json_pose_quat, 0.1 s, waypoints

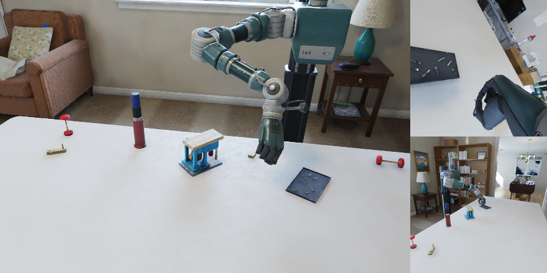R 584 -162 73, 0 -24 -97, 97 22 -6, 0, tips 17 41 106, 19 51 107, 6 44 71, -10 41 63, -21 40 57. Base. Camera 1442 -235 662, -85 -12 -51, -15 99 1
{"arm": {"position": [0.584, -0.162, 0.073], "rotation": [0.072, 0.617, 0.778, -0.095], "gripper": 0.000, "thumb": [0.017, 0.041, 0.106], "index": [0.019, 0.051, 0.107], "middle": [0.006, 0.044, 0.071], "ring": [-0.010, 0.041, 0.063], "little": [-0.021, 0.040, 0.057]}, "base": [0.000, 0.000, 0.000]}

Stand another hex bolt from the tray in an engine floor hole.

{"arm": {"position": [0.581, -0.142, 0.068], "rotation": [0.055, 0.612, 0.785, -0.081], "thumb": [0.018, 0.043, 0.105], "index": [0.019, 0.050, 0.107], "middle": [0.006, 0.044, 0.070], "ring": [-0.010, 0.041, 0.062]}, "base": [0.000, -0.001, -0.001]}
